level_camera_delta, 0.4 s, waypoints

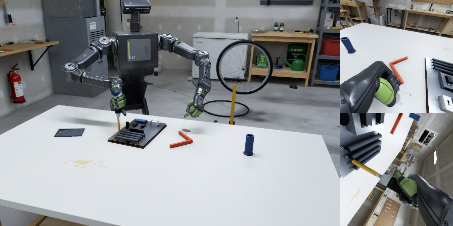R -298 530 1430, -46 26 -85, 89 5 -46, 0, tips 65 97 78, 21 30 72, 5 29 62, -11 28 57, -27 37 70. L 92 618 1557, -63 77 -8, -25 -10 96, 0, tips 21 -44 80, 17 -47 124, 6 -44 74, -10 -40 66, -22 -38 60. Base. Camera 1476, 0 36 93, 100 0 0

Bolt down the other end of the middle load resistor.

R514483498500488499501t499499502i500499496m500502497r500502497l500501498 L500500500t500500500i500500500m500500501r500500500l500500500 B500500500
